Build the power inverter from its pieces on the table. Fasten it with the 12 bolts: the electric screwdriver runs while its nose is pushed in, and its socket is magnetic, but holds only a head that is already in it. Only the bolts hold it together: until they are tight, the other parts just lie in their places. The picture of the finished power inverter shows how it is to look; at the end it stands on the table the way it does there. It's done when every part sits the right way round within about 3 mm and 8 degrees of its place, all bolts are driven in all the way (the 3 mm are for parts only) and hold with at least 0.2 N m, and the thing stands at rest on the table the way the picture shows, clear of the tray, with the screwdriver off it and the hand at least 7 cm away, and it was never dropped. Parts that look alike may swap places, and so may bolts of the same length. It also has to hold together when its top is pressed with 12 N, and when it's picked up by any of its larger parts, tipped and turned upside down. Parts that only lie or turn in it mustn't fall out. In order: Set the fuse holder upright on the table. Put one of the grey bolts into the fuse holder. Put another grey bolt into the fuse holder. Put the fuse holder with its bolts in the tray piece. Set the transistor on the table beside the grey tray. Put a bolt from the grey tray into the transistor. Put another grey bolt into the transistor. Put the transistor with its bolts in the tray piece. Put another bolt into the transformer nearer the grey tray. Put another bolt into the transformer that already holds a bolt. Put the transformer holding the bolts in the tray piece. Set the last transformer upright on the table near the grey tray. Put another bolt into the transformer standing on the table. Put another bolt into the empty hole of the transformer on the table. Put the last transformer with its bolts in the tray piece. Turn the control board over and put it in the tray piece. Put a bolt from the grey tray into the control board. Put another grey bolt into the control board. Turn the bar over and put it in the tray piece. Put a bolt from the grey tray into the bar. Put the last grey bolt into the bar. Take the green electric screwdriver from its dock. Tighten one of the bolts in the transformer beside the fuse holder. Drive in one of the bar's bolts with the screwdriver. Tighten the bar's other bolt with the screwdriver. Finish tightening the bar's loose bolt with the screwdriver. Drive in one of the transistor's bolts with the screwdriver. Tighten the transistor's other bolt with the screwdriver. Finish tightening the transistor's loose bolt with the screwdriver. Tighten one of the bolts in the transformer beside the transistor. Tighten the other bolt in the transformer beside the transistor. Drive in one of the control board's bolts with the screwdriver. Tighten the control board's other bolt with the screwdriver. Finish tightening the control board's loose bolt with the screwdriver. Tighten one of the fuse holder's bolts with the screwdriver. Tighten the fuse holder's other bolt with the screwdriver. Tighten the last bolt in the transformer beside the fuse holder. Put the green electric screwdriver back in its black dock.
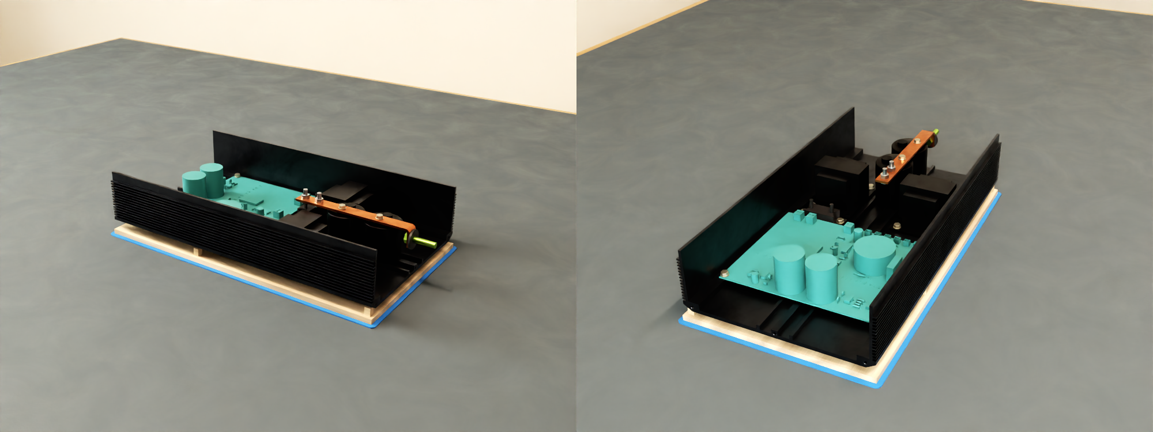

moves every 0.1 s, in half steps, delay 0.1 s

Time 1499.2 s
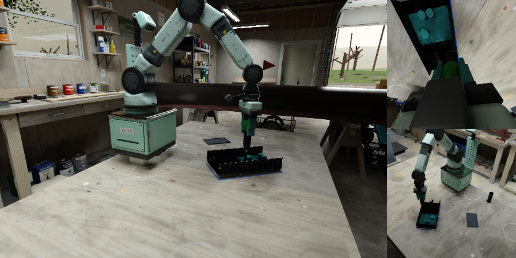C515 R559556455500600500526500403036e504439465

hold
hold
hold
hold
hold
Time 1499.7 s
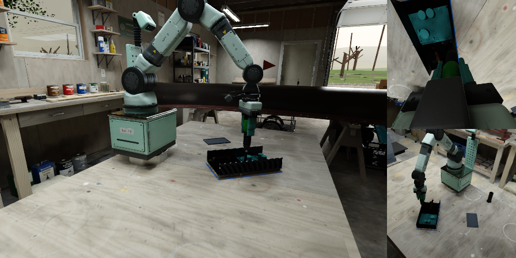C515 R559556455500600500526500403036e504439465

hold
hold
hold
hold
hold
